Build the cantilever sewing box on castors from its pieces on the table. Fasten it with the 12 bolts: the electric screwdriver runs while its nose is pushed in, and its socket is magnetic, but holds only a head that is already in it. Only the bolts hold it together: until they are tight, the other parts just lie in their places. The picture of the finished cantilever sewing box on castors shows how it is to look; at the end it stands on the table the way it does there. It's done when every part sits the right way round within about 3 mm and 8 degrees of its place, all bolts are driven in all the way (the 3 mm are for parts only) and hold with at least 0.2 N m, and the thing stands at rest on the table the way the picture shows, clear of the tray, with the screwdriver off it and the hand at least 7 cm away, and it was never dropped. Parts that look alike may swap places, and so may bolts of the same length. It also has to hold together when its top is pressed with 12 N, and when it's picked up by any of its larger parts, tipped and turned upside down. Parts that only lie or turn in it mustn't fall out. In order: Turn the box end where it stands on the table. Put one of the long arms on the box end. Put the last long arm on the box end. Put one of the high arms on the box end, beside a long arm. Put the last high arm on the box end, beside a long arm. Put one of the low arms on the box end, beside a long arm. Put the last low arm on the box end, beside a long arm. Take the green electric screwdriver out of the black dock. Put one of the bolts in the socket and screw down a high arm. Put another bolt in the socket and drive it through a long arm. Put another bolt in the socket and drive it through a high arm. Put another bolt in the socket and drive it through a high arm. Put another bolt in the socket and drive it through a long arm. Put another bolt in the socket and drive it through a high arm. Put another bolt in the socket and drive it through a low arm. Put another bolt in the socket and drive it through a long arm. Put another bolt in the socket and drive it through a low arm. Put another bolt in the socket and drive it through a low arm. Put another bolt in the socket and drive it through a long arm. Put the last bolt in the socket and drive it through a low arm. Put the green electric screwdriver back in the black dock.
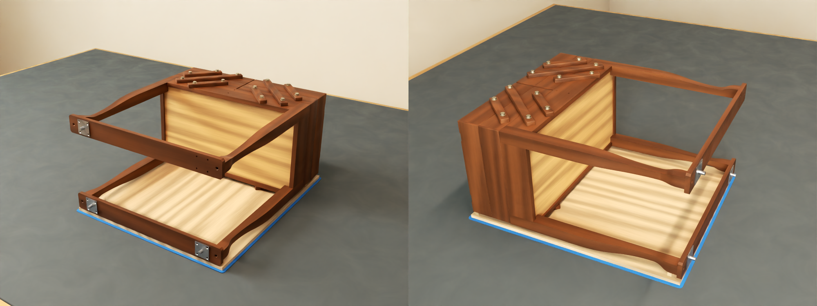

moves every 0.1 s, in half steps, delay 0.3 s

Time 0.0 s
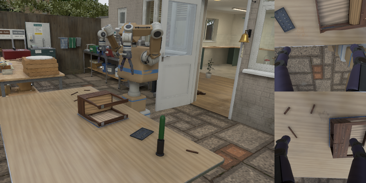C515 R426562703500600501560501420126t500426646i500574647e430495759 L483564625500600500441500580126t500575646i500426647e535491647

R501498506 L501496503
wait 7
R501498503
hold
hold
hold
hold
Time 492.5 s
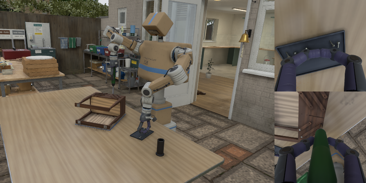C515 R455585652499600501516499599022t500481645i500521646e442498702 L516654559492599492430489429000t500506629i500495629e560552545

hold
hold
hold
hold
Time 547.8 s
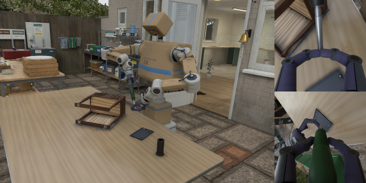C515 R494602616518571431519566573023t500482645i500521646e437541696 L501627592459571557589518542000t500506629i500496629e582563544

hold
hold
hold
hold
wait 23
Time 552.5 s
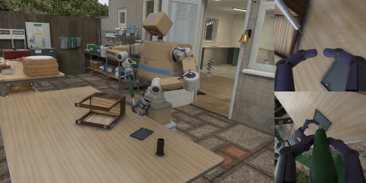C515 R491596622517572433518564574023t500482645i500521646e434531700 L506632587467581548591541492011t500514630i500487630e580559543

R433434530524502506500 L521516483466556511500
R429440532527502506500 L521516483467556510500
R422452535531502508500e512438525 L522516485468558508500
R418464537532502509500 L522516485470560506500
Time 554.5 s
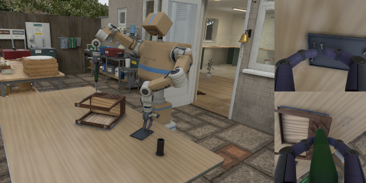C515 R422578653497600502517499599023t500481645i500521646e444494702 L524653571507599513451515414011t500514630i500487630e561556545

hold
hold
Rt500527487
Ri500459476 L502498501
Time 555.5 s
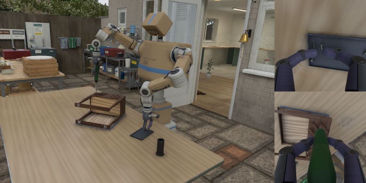C515 R422578653497600502517499599023t500481645i500520646e444494702 L524653571507599512452514414011t500514630i500487630e561556545

R501500503
R502502504
hold
R503500502
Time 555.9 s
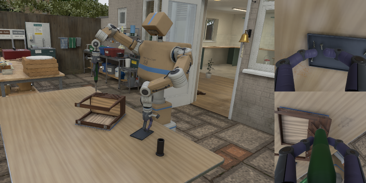C515 R421579653497600502517499599023t500481645i500520646e444495702 L524653571507599512452514414011t500514630i500487630e561556545

R502502501
R502502501
R502502504
R502502504
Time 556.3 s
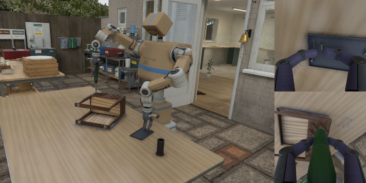C515 R421580653497600502517499599023t500481645i500520646e444495702 L524653571507599512452514414011t500514630i500487630e561556545

hold
hold
hold
hold
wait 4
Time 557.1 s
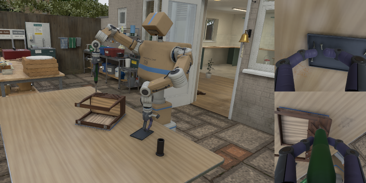C515 R421580653497600501517499599023t500481645i500520646e444496702 L524653571507599512452514414011t500514630i500487630e561556546

hold
R502498504
R502494504
R501492503
R502492501
hold
R504494501
hold
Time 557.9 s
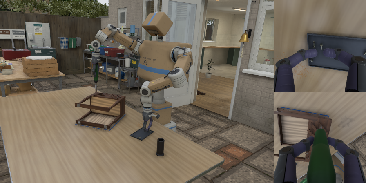C515 R421579653497600502517499599023t500481645i500520646e444495702 L523653571507599512452514414011t500514630i500487630e561556545

R502498501
R501500503
R502502504
R502502504
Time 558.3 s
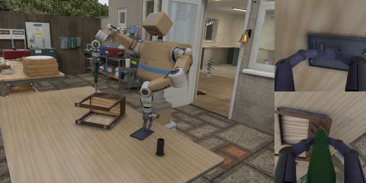C515 R421579653497600502517499599023t500481645i500520646e444495702 L524653571507599512452514414011t500514630i500487630e561556545

hold
hold
R502498501
hold
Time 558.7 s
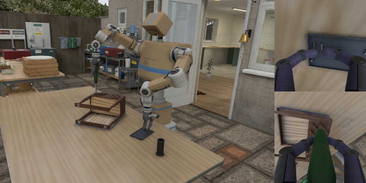C515 R421580653497600502517499599023t500481645i500520646e444496702 L524653571507599512452514414011t500514630i500487630e561556545

R503496502
hold
hold
hold
hold
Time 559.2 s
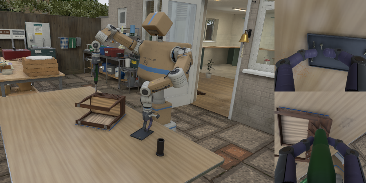C515 R421580653497600502517499599023t500481645i500520646e444496702 L524653571507599512452514414011t500514630i500487630e561556545

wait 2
R502498504
R502506504
R502512504
R503516502
R503518502
R502516504
R501514506
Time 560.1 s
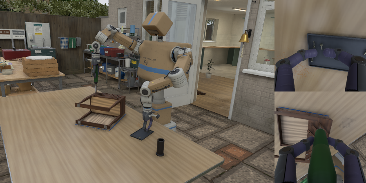C515 R421582653497600501517499599023t500481645i500520646e443497702 L524653571507599512452514414011t500514630i500487630e561556545

R501516506
hold
Rt500527486i500460478
R500516507
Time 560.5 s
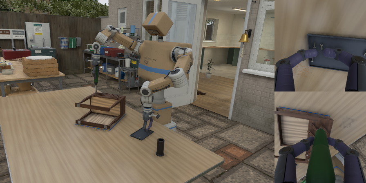C515 R421583652497600501517500599022t500481645i500520646e443498701 L524653571507599513452514414011t500514630i500487630e561556546

hold
Rt500527487
R501516506e491520496
R501518506
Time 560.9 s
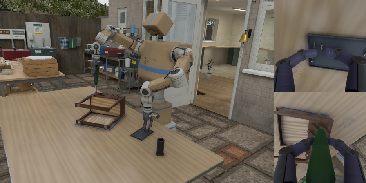C515 R421583652497600501517499599022t500481645i500520646e443498701 L524653571507599513452514414011t500514630i500487630e561556546

hold
hold
hold
L498500503
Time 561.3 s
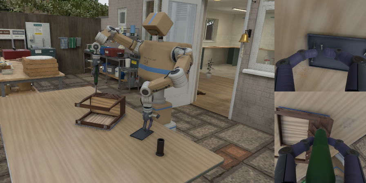C515 R421583652497600501517499599022t500481645i500520645e442499701 L524653571507599512452514414011t500514630i500487630e561556546

R501518506 L498506503500496500500
L498512503500494500500
R501518506 L496514502500494500500
L496512502497496501500
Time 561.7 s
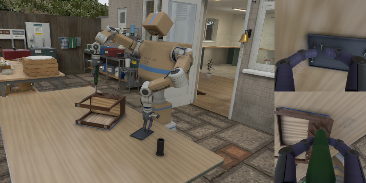C515 R421583652497600501517499599022t500481645i500520645e442499701 L523653571507599513452514414011t500514630i500487630e561557546

L498510503
L501508503500498500500
L501506503
L501504503500500500500
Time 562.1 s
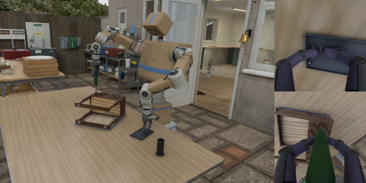C515 R421584652497600501517499599022t500481645i500520645e442499701 L523657571507599512455514412011t500514630i500487630e560559547

R501518506
L502502504
R501518506
Lt500501502
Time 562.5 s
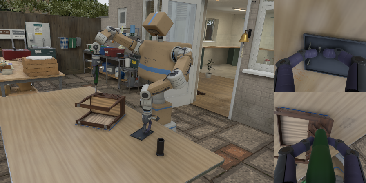C515 R421584652497600501517499599022t500481645i500520645e442499701 L523658571506599512456514411010t500513629i500487630e560559547

Lt500502502
Lt500502503
R501518506
hold
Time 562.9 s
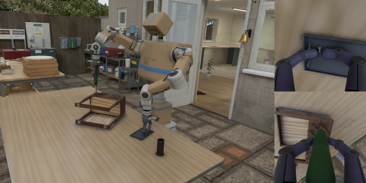C515 R421584652497600501517499599022t500481645i500520645e442499701 L523658571506599512456514411010t500513629i500487630e560559547

Lt500502503
R501518506 Lt500501502i500501500
Lt500499500i500504498
L501504503t500498499i500505498
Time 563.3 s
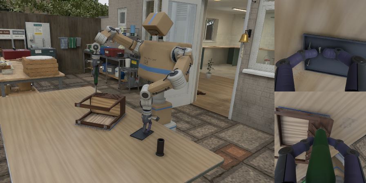C515 R421584652497600501517499599022t500481645i500520645e442499701 L523658571506599512456514411010t500513629i500487630e560559547

Lt500497499i500505498
R503518507 L501504506i500504499
L501502506t500498501i500503499
R501518506
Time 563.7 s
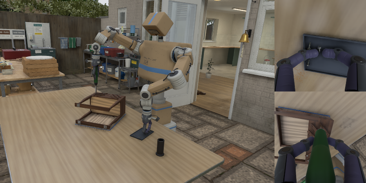C515 R421584652497600501517499599022t500481645i500520645e442499701 L523658570506599512455514412004t500511628i500490629e560559547

L502500504t500498501i500502500
L502498504
L502496504i500503500
L501494503t500498500i500503499
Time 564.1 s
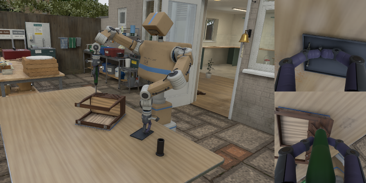C515 R421584652497600501517500599022t500481645i500520645e442499701 L522658571506599512455514411000t500508627i500493628e560559547

R501518506 L501490503i500504499
L501488503i500504498
L502488501t500497499
L500490500
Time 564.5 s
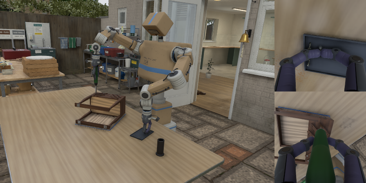C515 R421584652497600501517499599022t500481645i500520645e442500701 L523658571507599512456514412000t500508628i500493629e560559547

R501518506 L499492502
hold
Li500505498
R503518507500500500500
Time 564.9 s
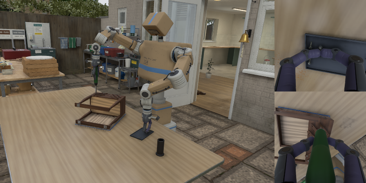C515 R421584652497600501516499599023t500481645i500520645e442500701 L523656571507599512455514412000t500508629i500493630e560558547

hold
R501518506 Li500505497
hold
Lt500495498i500507496
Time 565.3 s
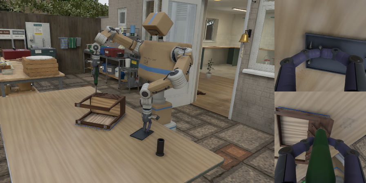C515 R421584652496600501516500599022t500481645i500520645e442499702 L523656571507599513455514412000t500508629i500494630e560558547

L501492503t500492495i500512492
L501488503t500489493i500516489
L501484503
L501484503
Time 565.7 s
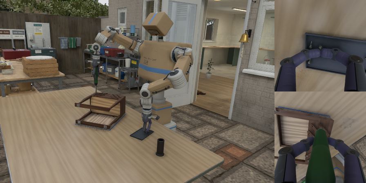C515 R421584652497600501516500599022t500481645i500520645e442500701 L523656571507599513455514412000t500508629i500493630e560558547

L499484502t500489493i500517488
L499488502
hold
hold
